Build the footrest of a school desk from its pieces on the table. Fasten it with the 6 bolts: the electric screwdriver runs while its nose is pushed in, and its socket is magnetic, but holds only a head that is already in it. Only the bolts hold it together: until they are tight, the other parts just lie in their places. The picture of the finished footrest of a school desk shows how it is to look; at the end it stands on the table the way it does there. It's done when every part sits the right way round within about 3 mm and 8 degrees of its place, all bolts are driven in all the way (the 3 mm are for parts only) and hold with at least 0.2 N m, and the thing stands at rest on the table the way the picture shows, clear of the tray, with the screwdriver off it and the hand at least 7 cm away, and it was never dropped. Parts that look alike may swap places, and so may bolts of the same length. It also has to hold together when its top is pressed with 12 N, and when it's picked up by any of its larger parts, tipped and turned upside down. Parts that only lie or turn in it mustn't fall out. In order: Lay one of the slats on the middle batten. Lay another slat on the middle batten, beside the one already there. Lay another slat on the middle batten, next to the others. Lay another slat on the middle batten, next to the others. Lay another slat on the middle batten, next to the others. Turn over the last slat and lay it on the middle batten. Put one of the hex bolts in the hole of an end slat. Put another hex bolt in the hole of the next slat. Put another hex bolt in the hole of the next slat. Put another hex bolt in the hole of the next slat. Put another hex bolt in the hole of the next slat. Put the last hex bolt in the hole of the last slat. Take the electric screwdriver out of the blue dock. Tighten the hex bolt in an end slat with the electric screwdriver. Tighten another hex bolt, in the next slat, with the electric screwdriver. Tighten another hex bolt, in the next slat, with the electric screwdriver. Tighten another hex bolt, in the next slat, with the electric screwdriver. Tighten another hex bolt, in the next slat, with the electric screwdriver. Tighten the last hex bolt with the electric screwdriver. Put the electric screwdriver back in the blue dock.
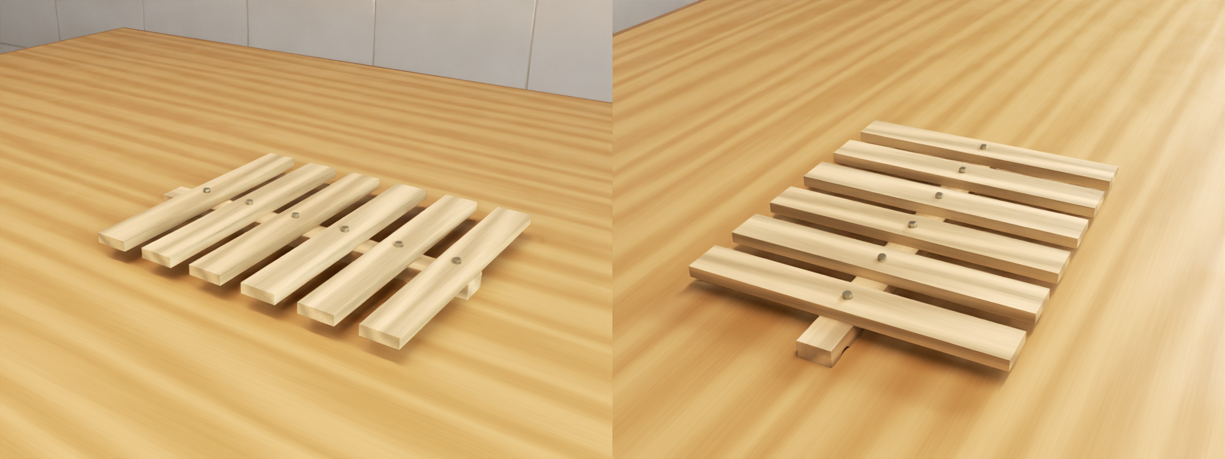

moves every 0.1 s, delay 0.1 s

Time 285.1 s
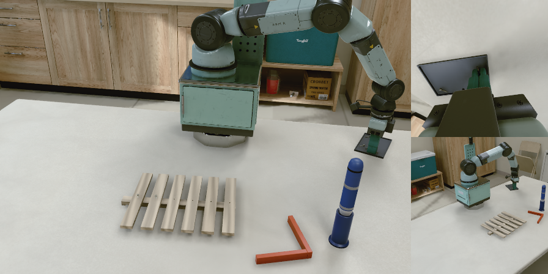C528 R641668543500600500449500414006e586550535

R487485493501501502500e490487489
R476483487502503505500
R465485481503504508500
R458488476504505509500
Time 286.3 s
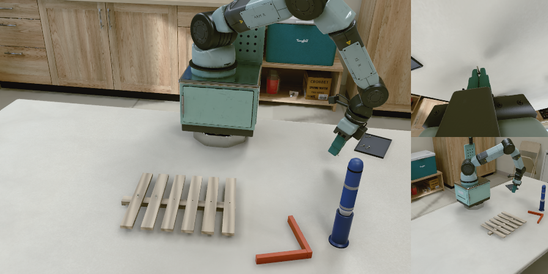C528 R594656517471594519434495425006e559537508

R447495475507505509500
R445495474507506510500
R446496475507505509500
R445497475507505509500
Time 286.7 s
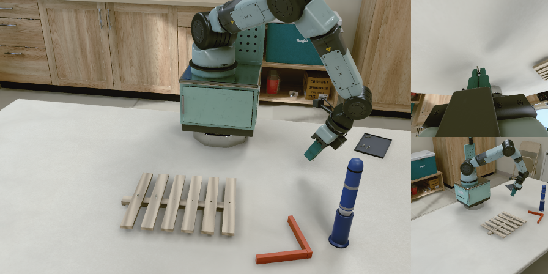C528 R573654507461587531429493430006e547537500

R447497478507505509500
R447497478508506509500
R448498477508506508500
R449498476508505508500
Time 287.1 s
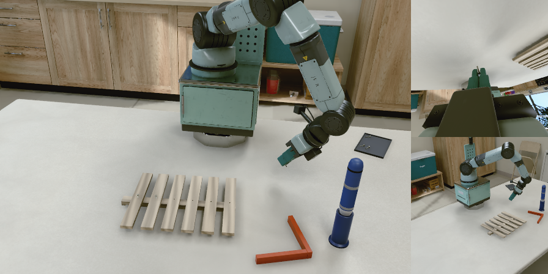C528 R554653499455579541425492434006e539539495

R450498477508504508500
R448498477508505508500e472515486
R449499480508505507500
R449499480509505507500
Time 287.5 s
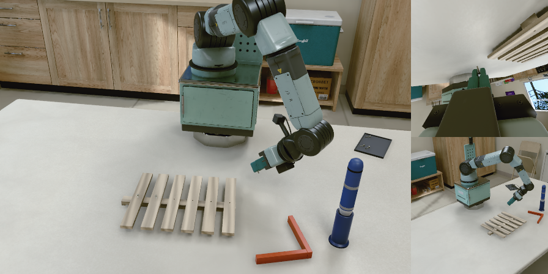C528 R533652490451569553422491439006e528544489

R448499480509505507500
R448499479509504506500
R447500480509504506500
R447502481509504506500
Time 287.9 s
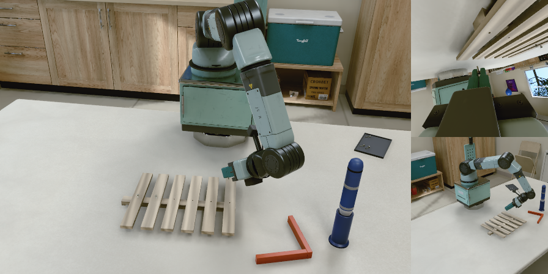C528 R509651480449555566418492444006e515555484

R445503481509505506500
R448504482509504505500
R453506485508504504500
R462509488507503504500
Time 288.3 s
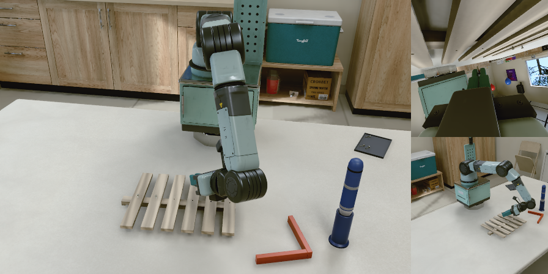C528 R487652473451542576415493448006e506569481

R475512492505501503500
R485513495503500502500
R495510498
R499506499500500500500
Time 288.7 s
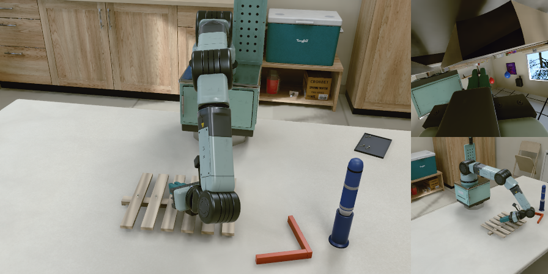C528 R478656470451536580414493450006e503578481

hold
hold
hold
hold
hold
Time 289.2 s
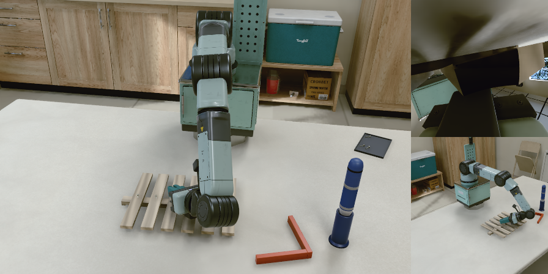C528 R478658470451536580414493450006e503580481

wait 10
R500501500
R500502500
R500503499
R500503499
R500503499
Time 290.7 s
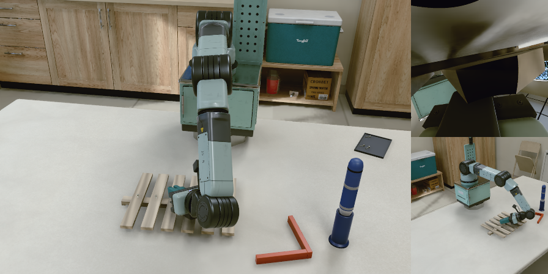C528 R478659470451536580414493450006e503581481

R500503500
R500502500
hold
hold
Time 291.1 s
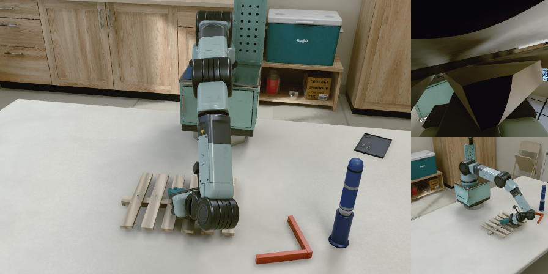C528 R478660469451536580414493450006e503582481

hold
hold
hold
R500500500500500500521
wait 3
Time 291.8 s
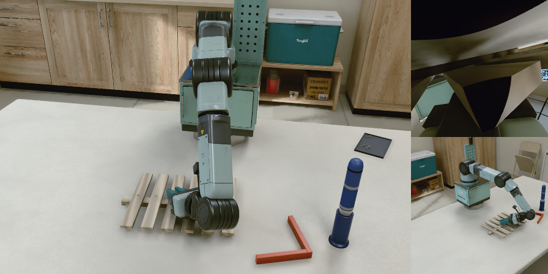C528 R478660469451536580414493450027e503582481

hold
hold
hold
hold
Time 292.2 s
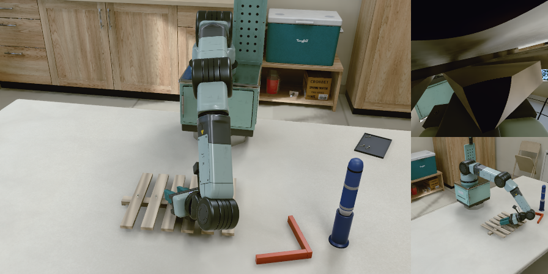C528 R478660469451536580414493450027e503582481

hold
hold
hold
hold
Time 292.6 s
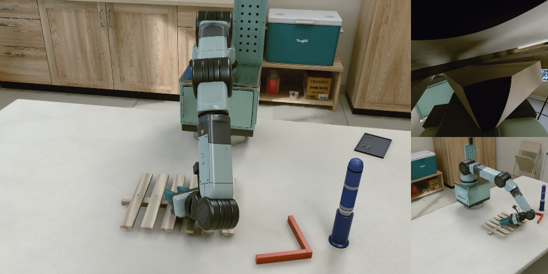C528 R478660469451536580414493450027e503582481

hold
hold
hold
hold
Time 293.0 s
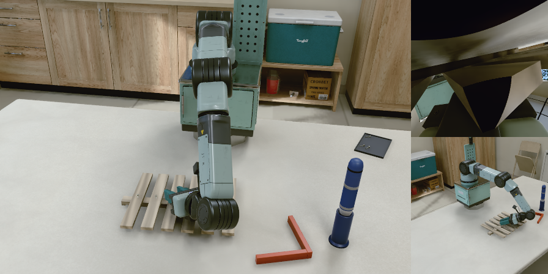C528 R478660469451536580414493450027e503582481

hold
hold
hold
hold
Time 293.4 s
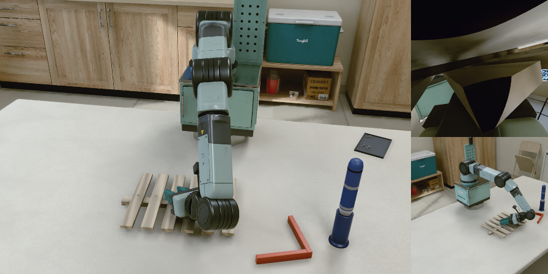C528 R478660469451536580414493450027e503582481

hold
hold
hold
hold
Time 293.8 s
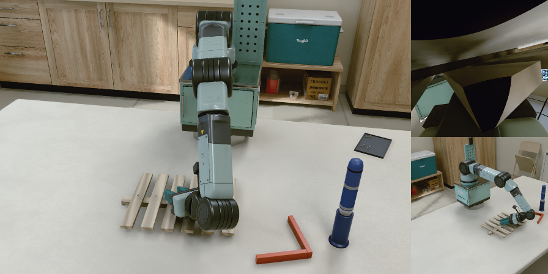C528 R478660469451536580414493450027e503582481

hold
hold
hold
hold
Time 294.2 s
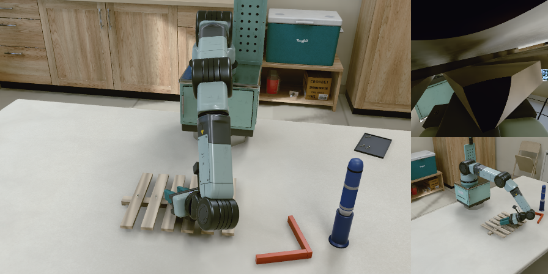C528 R478660469451536580414493450027e503582481

hold
hold
hold
hold
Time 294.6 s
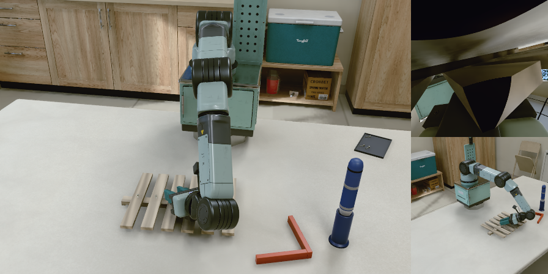C528 R478660469451536580414493450027e503582481

hold
hold
hold
hold
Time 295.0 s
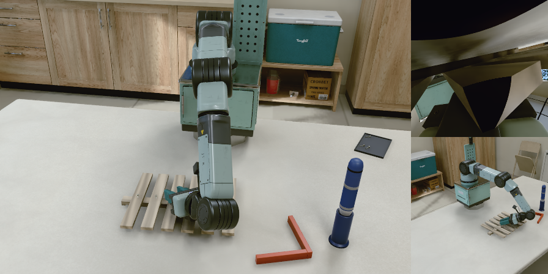C528 R478660469451536580414493450027e503582481

hold
hold
hold
hold
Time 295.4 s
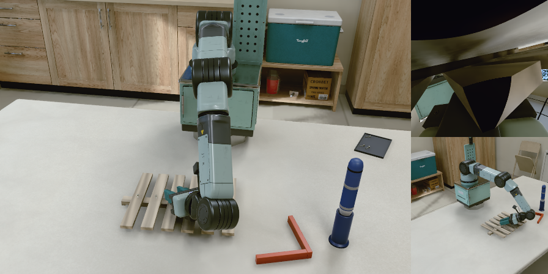C528 R478660469451536580414493450027e503582481

hold
hold
hold
hold
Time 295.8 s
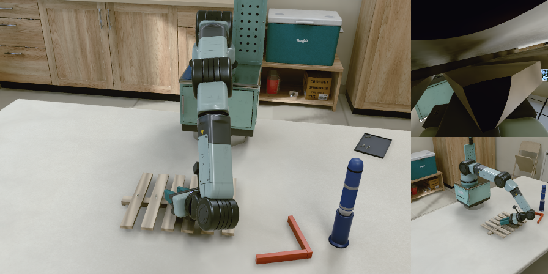C528 R478660469451536580414493450027e503582481

hold
hold
hold
hold
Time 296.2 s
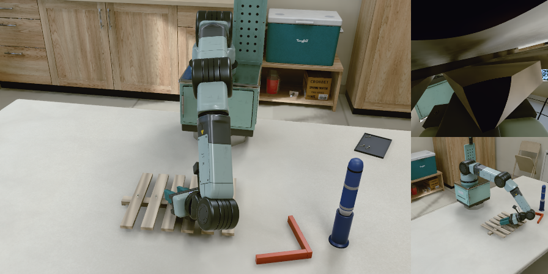C528 R478660469451536580414493450027e503582481

hold
hold
hold
hold
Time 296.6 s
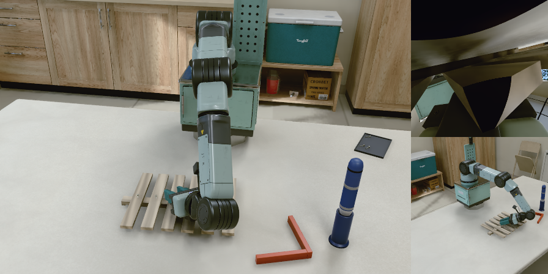C528 R478660469451536580414493450027e503582481

hold
hold
hold
hold
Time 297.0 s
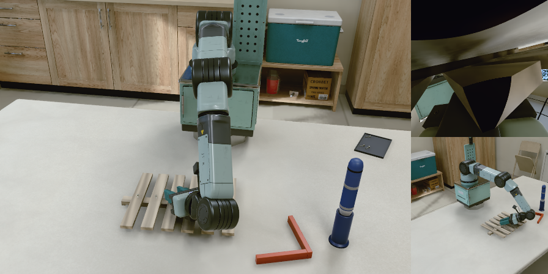C528 R478660469451536580414493450027e503582481

hold
hold
hold
hold
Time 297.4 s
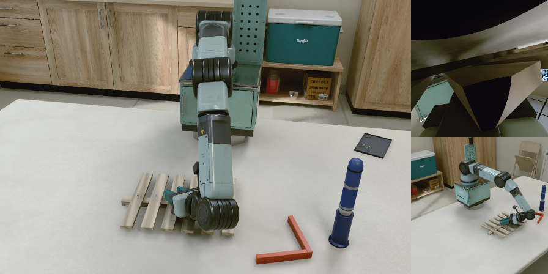C528 R478660469451536580414493450027e503582481

hold
hold
hold
hold
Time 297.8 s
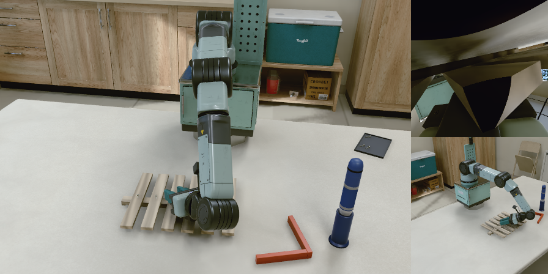C528 R478660469451536580414493450027e503582481

hold
hold
hold
hold
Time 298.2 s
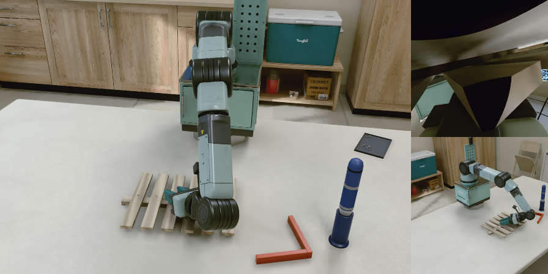C528 R478660469451536580414493450027e503582481

hold
hold
hold
hold
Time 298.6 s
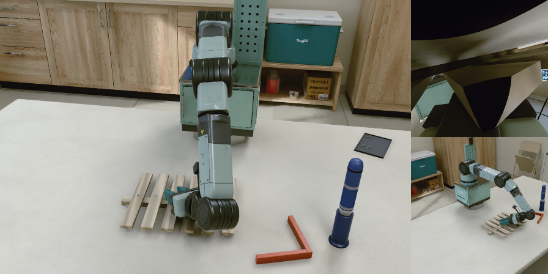C528 R478660469451536580414493450027e503582481

hold
hold
hold
hold
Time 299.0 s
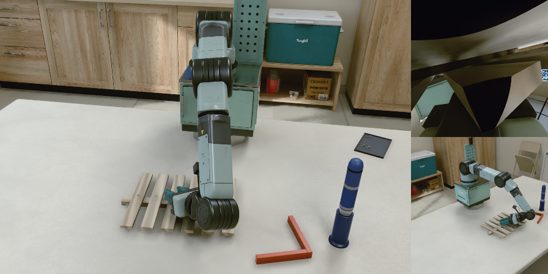C528 R478660469451536580414493450027e503582481

hold
hold
hold
hold
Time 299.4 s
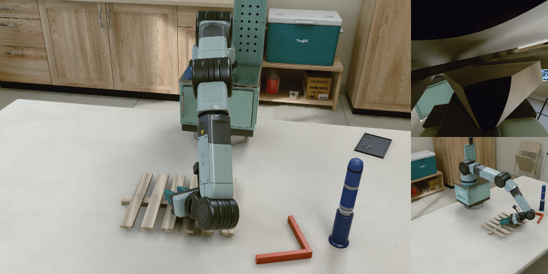C528 R478660469451536580414493450027e503582481

hold
hold
hold
R500497500
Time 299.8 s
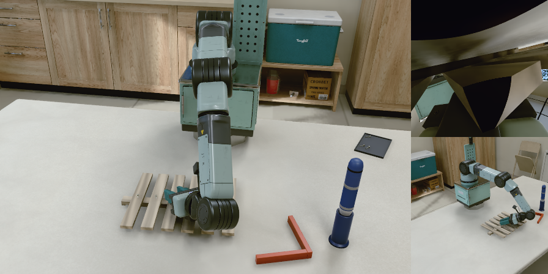C528 R478660469451536580414493450027e503582481

R501493500
R507488503499499499500
R515485508498497499504
R528486515497495498500e511461500
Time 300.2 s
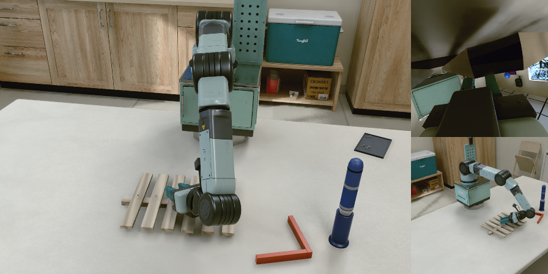C528 R481655471450537578415493448027e505575481

R537490521496493498500
R545493524495491497500
R547495524495491497500
R549495526495491496500
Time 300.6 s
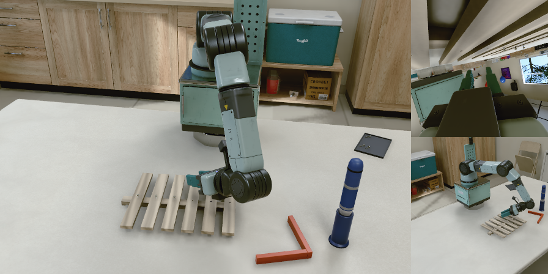C528 R495652479444543571420493441031e511563482

R549495527495491496500
R548496526495491496500
R549498526496491496500
R549499527496491495500e527486511
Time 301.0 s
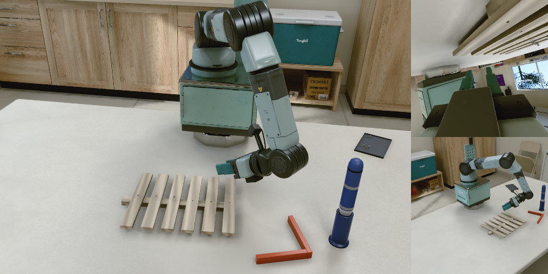C528 R515651489437551559428492431031e523552486

R548499527496491495504
R546498527496491495500
R549499528497491495500
R549499529497491495500
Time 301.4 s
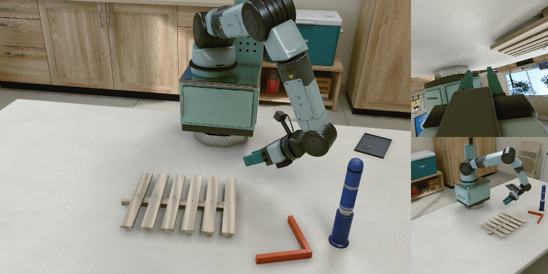C528 R534650501434558547438492422035e536546491

R549499530497491494500
R548499530497491494500
R547499529497491494500
R548500529497490494500
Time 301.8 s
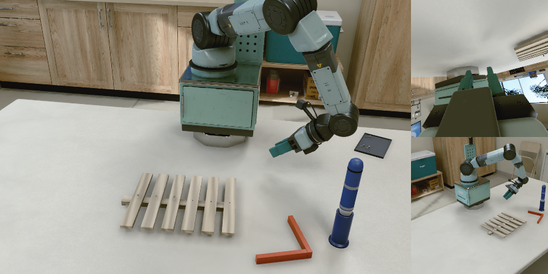C528 R555650513433565536448493415035e549543498

R549500528498490494500
R549501528498490494500
R548502528498491494500e527506521
R548503528498490494500
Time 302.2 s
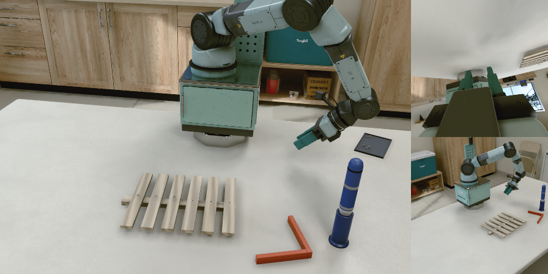C528 R577650526435572523461494408035e565544509

R549502529499490493504
R548502529499490493500
R548503529499490493500
R549504530499490493500
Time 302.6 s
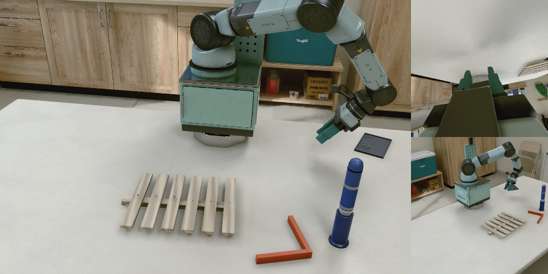C528 R594651536438578514473495404039e573546517

R548503530500490493497
R550503531500490493500
R548504530500490494500
R549505531500490493500
